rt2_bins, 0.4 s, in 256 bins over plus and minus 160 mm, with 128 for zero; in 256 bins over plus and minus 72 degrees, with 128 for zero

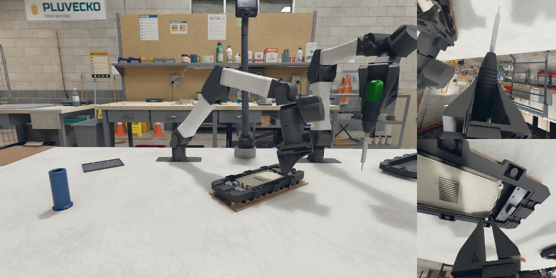R 335 80 54, 9 23 -97, -92 39 0, 17. L 406 273 252, 60 -57 -57, 69 73 0, 35. Camera 1019 -143 312, -97 -3 -22, -3 100 0

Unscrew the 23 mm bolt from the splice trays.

0 129 127 128 129 127 59 198 128 128 128 128 128 128 170
